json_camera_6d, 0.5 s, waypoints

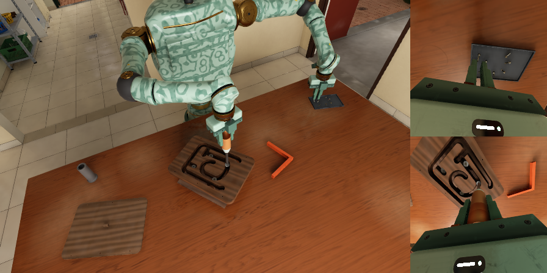R 72 10 784, 11 65 75, 83 -48 29, 34. L 580 -209 1161, 12 65 75, 99 -2 -14, 10. Base. Camera 840, -11 -65 -75
{"right": {"position": [0.072, 0.010, 0.784], "rotation": [-0.546, -0.592, 0.593, 0.831, -0.476, 0.289], "gripper": 0.034}, "left": {"position": [0.580, -0.209, 1.161], "rotation": [0.071, -0.759, 0.647, 0.990, -0.024, -0.136], "gripper": 0.010}, "base": [0.000, 0.000, 0.000]}

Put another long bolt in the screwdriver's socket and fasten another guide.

{"right": {"position": [0.073, 0.013, 0.788], "rotation": [-0.545, -0.593, 0.592, 0.831, -0.476, 0.287], "gripper": 0.024}, "left": {"position": [0.580, -0.209, 1.161], "rotation": [0.071, -0.759, 0.648, 0.990, -0.024, -0.136], "gripper": 0.010}, "base": [0.000, 0.000, 0.000]}
